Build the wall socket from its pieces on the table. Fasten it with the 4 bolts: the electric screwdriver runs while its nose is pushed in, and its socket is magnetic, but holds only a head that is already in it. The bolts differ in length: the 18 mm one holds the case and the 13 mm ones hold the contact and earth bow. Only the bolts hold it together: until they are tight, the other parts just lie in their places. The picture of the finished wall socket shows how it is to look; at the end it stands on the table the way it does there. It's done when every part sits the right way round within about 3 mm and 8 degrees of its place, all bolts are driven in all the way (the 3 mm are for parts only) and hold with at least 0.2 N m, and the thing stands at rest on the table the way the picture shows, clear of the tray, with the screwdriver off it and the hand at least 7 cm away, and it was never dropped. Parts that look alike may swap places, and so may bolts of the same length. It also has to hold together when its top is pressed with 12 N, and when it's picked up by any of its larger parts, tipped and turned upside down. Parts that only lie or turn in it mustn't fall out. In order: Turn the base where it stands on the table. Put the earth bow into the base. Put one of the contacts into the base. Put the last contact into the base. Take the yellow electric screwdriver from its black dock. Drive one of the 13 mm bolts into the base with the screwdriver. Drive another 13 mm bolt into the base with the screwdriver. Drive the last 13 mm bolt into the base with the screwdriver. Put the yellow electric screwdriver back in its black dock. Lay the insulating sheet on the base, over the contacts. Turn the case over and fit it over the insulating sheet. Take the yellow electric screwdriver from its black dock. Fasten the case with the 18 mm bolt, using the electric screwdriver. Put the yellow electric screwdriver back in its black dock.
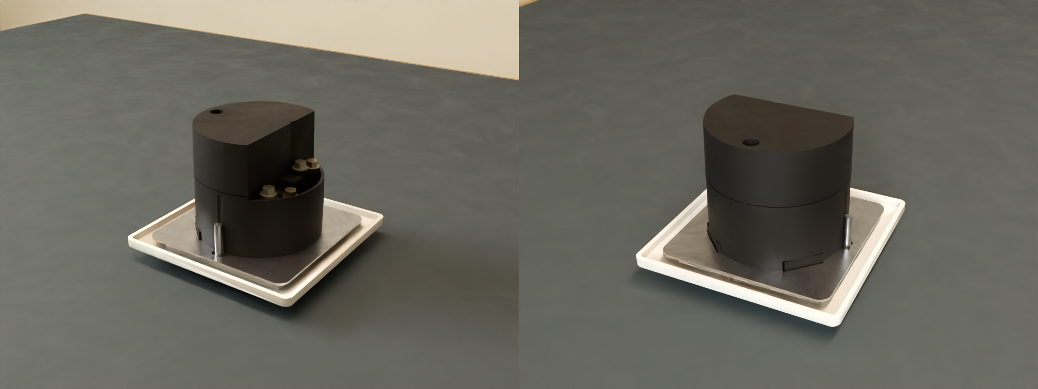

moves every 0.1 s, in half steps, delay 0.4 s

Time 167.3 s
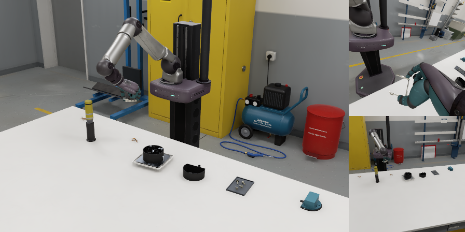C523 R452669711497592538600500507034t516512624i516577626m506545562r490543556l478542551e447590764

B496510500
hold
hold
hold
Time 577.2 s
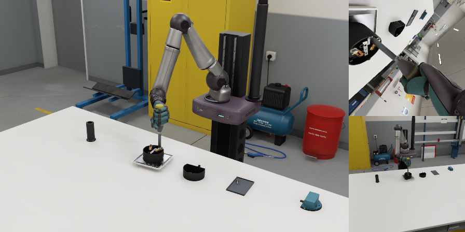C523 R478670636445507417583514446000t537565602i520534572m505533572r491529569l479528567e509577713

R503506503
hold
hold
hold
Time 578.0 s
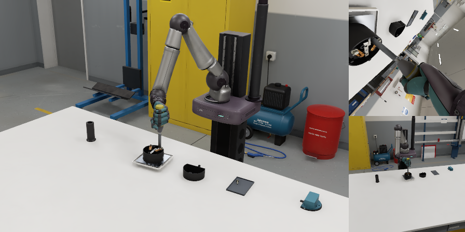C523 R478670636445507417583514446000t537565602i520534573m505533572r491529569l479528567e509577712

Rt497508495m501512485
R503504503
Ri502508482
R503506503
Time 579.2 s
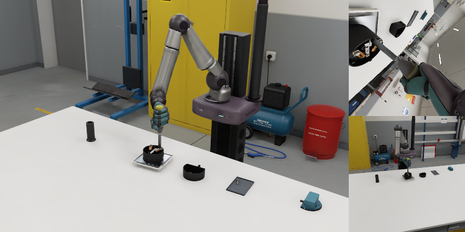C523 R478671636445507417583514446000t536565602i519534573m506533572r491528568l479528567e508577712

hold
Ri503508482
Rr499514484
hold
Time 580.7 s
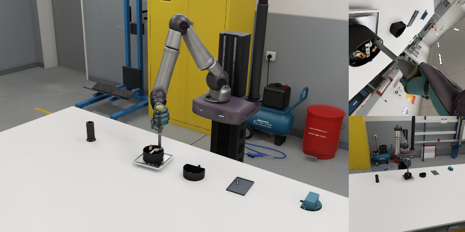C523 R478671636445507417583514446000t536565602i520534573m505533572r491529568l479528567e508578712

R501476501
R501474501
R501478501i502508482
R501486501
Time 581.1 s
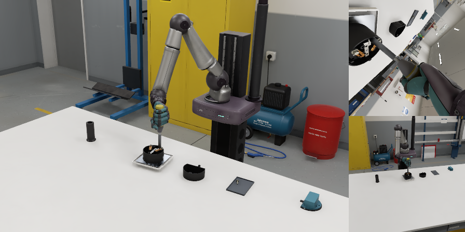C523 R478670636445507417583514446000t536565602i520534573m505533572r491529568l479528567e509577712

hold
Rm500512484l498512478
hold
hold
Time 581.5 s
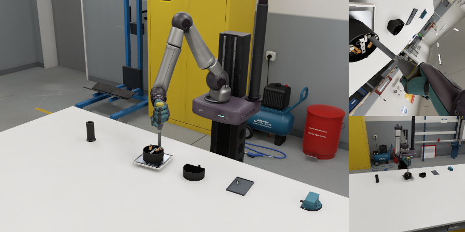C523 R478667636445506417583514446000t536565602i520534573m505533572r491529568l479528567e511575713

hold
hold
hold
Rt498508495l499513478
R501498501501500499500
Rr498514484
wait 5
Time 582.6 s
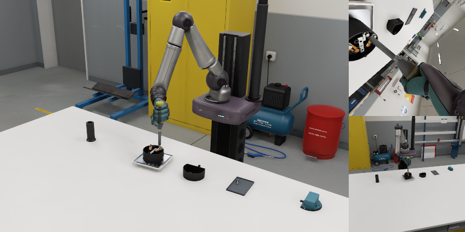C523 R478666636445506417583514446000t537565602i520534572m505533572r491529568l479528567e512575713

hold
Rm500512485l499513479
hold
hold
hold
Rt497507496
Rl498513479
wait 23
Rt497508495
hold
hold
hold
Rr499514484
hold
hold
hold
hold
hold
hold
hold
hold
hold
hold
hold
hold
Rr498514484
hold
hold
Rt497507496
hold
hold
hold
Rl499513479
hold
hold
hold
hold
hold
hold
hold
Rl498513479
hold
hold
hold
hold
Ri501509483
R500496503
R499492504
R492486509501502499500
R478482517501508499500
R460480528501514499500i502508482
R437480542501520499500
R416480556503526500500
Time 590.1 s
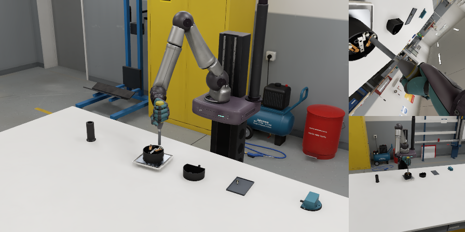C523 R478666636445506417583514446000t536565602i519535573m505533572r491529568l479528567e512574714

R403480567503532500500t497508495
R397482573500534500500
R394484576500536500500
R394486576501536499500
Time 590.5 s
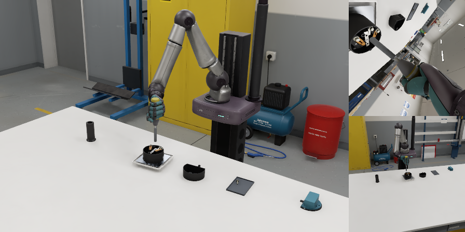C523 R471663641439507421579514440000t536565602i519534573m505533572r491529568l479528567e514573715

R394486576501536499500
R396486577501536499500
R396486577501536499500
R396486580501538499500
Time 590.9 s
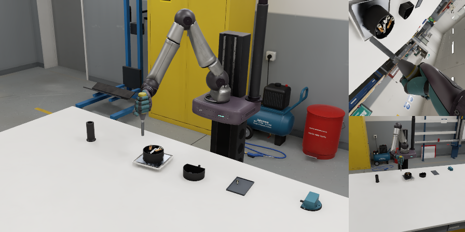C523 R453660653425506434566514426000t536565602i519534573m505533572r491529568l479528567e514572719

R396486580501538499500i503508482
R399486580501538499500e485508516
R399486580501536499500
R397486582500538500500
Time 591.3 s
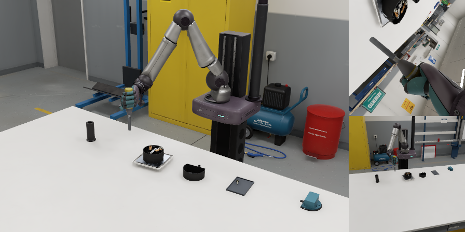C523 R438659664415507448553514416000t536565602i519534573m505533572r491529568l479528567e513573721

R394484582500538500500
R399486580501536499500
R407484574501532499500
R422486564501528499500
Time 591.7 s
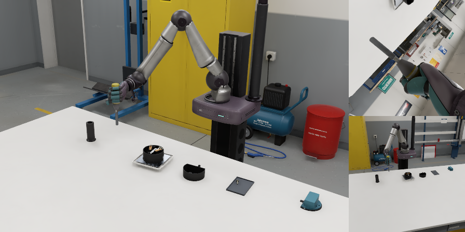C523 R418657679405507469532514406000t536565602i520534573m505533572r491529568l479528567e510574723

R442488547499522499500t498507495l499513480
R461492532499516499500
R481494517
Rr499515484
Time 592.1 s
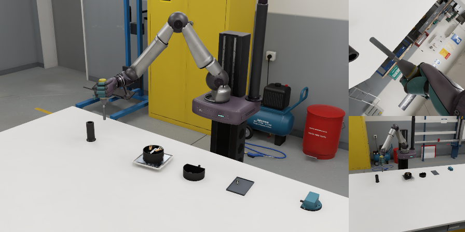C523 R401655693401508488513515402000t536565602i520534573m505533572r491529568l479528567e507577724

R500496503501502499500
hold
Ri502508482
hold
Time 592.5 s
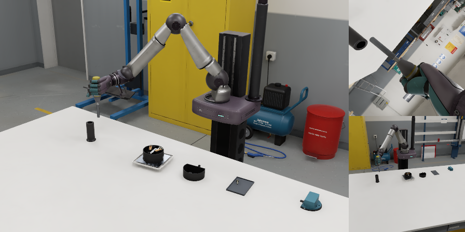C523 R394654698400508496505514401000t537566601i520534572m505533572r491529568l479528567e504578724

R503498500499500499500
Rt497507497
hold
R503496500
hold
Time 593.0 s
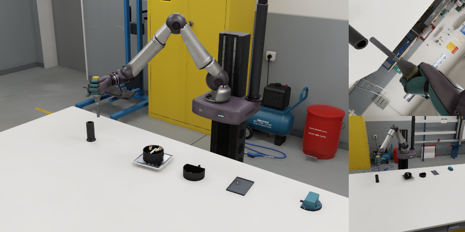C523 R394654698400508497504515401000t537566601i520534572m506533572r492529568l479528567e505578724

hold
Rt497508495
Rl498513480
Rr498514484
hold
hold
Rt497508495
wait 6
Ri501509482
hold
hold
hold
hold
hold
Ri502508482
Rt497508494
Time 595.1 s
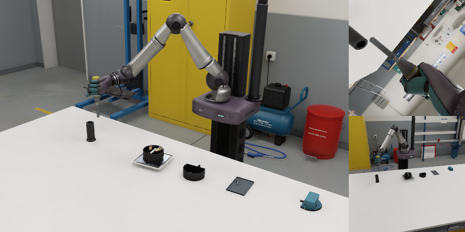C523 R394654698400508497504514401000t536566601i519534573m505533572r491529568l479528567e504578724

hold
hold
Rl499513479
Rt497507496
hold
Rm500513486
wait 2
R501498501
R496498502m500512485l498512479
R487500502t498507496i503508482
R476504502
R468510502
R459516502
R458524504
R463534504
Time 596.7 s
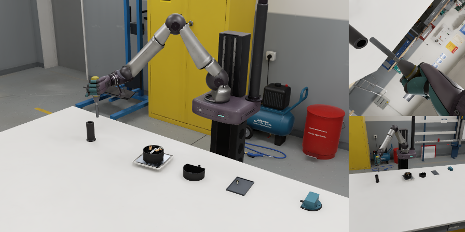C523 R393654698400508497504514401000t536565601i520534573m505533572r491529568l479528567e504579724

R472544503l499513479
R484556502
R494562500e463540507
R501568499i502508482
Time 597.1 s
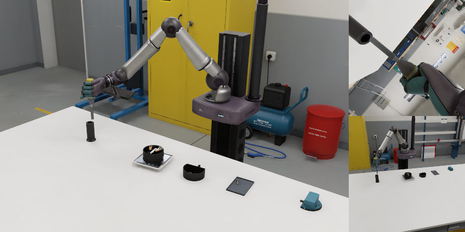C523 R386658699400508497504514401000t537565602i520534572m506533572r491529568l479528567e499583724

R503568500
R503564500
R504556501t497507496
R503540500
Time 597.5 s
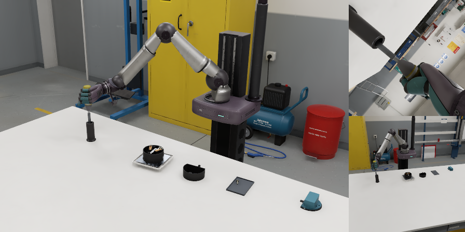C523 R383666699400508497504514401000t537565602i520534572m506533572r491529568l479528567e493589724

R504528498
hold
hold
hold
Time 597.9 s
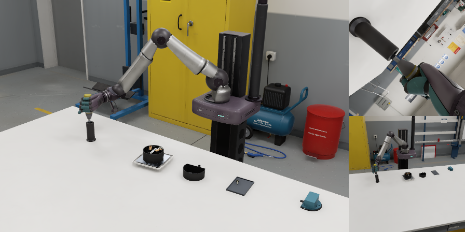C523 R383678699400508497504514401000t537565602i520534572m506533572r491529568l479528567e487596725

hold
hold
hold
hold
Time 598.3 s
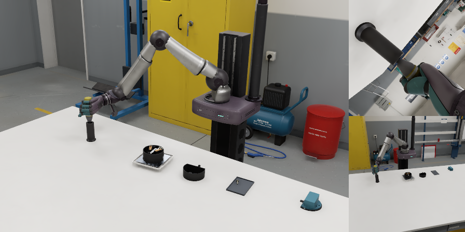C523 R383681699400508497504514401000t537565602i520534572m506533572r491529568l479528567e485598724

R504498501
R504502501
R504506501m500512484
R503510500
R503510500
R503512500
R503496500
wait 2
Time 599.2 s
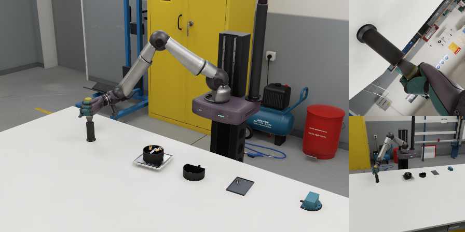C523 R383681699400508497504514401000t537565602i520534572m506533572r491529568l479528567e485599724

hold
hold
Rm500512485
hold
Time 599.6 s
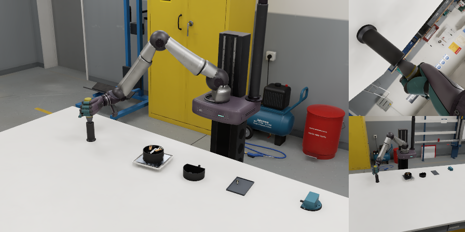C523 R383682699400509497505514401000t537565602i520534572m505533572r491529568l479528567e485599724

hold
R503498497
hold
R506500494l498512479
R508500497
R510498501
R507498507
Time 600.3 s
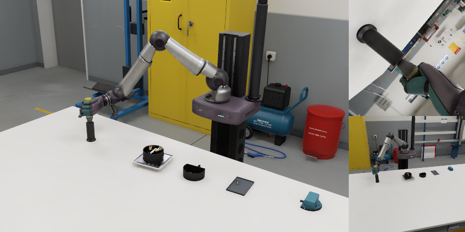C523 R383682698400508497504514401000t537565602i520534572m506533572r491529568l479528567e485599724

R503498511
R499500510
R495500509l499513479
R492502506
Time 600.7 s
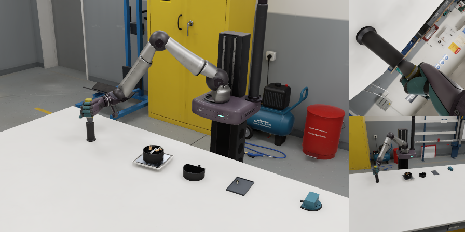C523 R384682698400508497504514401000t537565602i520534572m506533572r491529568l479528567e485599724

R492500500
R494498497
R498498493
R503498494
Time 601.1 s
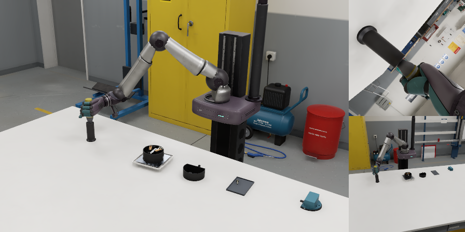C523 R383682699400508497504513401000t537565602i520534572m506533572r491529568l479528567e485599724

R508498494
R511498500
R513498504r499515485
R507498507
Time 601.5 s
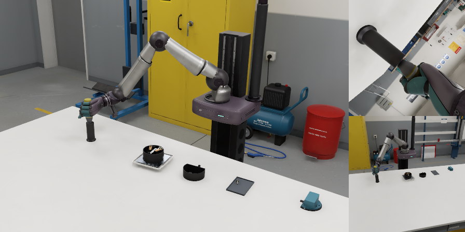C523 R383682698400509497504513401000t537565602i520534572m506533572r491529568l479528567e485599724

R499498507
hold
hold
hold
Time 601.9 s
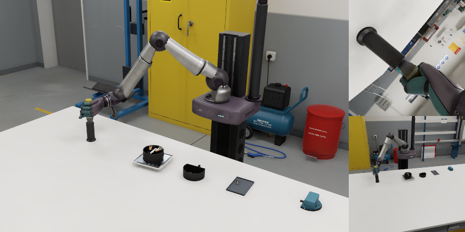C523 R384683698400508497504514401000t537565602i520534573m506533572r492529568l479528567e485599724

R501498501r498514484
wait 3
R501500501
R501502501
R501506501
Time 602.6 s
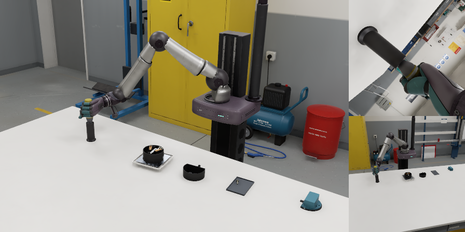C523 R383683698400508497504514401000t537565602i520534572m506533572r491529568l479528567e485600724

R501510501
R503510503
R502510504
R502508504i501508482
R502496504
hold
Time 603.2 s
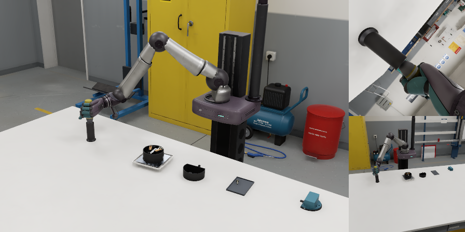C523 R383684698400508497504513401000t537565602i520534572m506533572r491529568l479528567e484600724

hold
hold
R502496504500500500500i502508482
hold
R502498504501500501500t498500500i501505494m500507492r499508491l499509488
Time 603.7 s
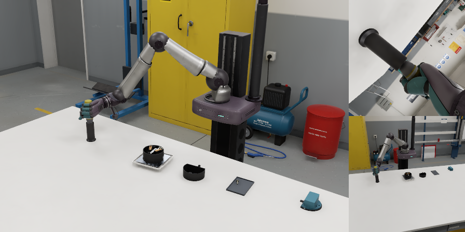C523 R383684698400509497504513401000t536565602i519534573m505533572r491529568l479528567e484600724

R501498501501498501500t499493507i501501508m500503500r499508492
Rt496476519i501510535m500509519r499504504l500503496
R500498503t491449523i502540551m499536545r498520538l499507517
Rt482438514i501567540m499557547r497549552l496532538
Rt484454504i500556516m499561529r497570541l494561534
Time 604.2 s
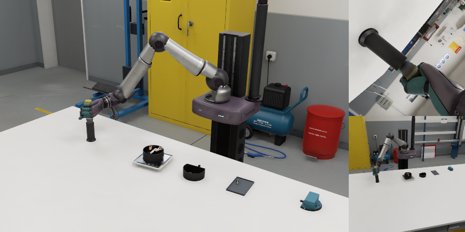C523 R383684698400509498503513401000t536565602i519535573m505533573r491529569l479528567e484600724

Rt488471496i500532498m500533507r499551515l495562515
Ri500510498m500516500r500522500l498542495
Rt497493498i500504499m500508500r500512498l501513495
Rl500507496
